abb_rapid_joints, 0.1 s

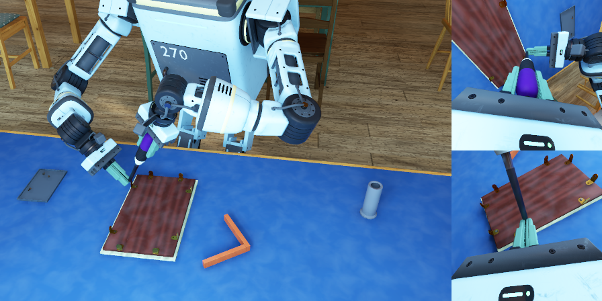R joints 51 33 -51 99 81 -60 129, 439 -45 68, 1 75 -66, 100 -1 0, 1. L joints 84 33 -66 111 82 -79 52, 438 44 213, -1 -46 -89, -32 -84 44, 32. Torso joints 462. Base. Camera 1200 628 878, -74 -34 -59, -42 91 0
T_ROB_R: MoveAbsJ [51.3,33.0,-51.5,98.8,80.9,-59.8,128.6], vmax, fine, tool0;
T_ROB_R: g_MoveTo 1.3;
T_ROB_L: MoveAbsJ [83.7,33.5,-66.2,110.7,82.3,-79.2,51.9], vmax, fine, tool0;
T_ROB_L: g_MoveTo 31.9;
Set_torso [462.4];
Set_base [0.0,0.0,0.0];

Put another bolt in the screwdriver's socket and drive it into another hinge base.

T_ROB_R: MoveAbsJ [51.3,33.1,-51.4,98.8,81.0,-59.8,128.6], vmax, fine, tool0;
T_ROB_R: g_MoveTo 0.4;
T_ROB_L: MoveAbsJ [84.4,33.3,-66.9,110.2,82.3,-79.1,32.2], vmax, fine, tool0;
T_ROB_L: g_MoveTo 0.1;
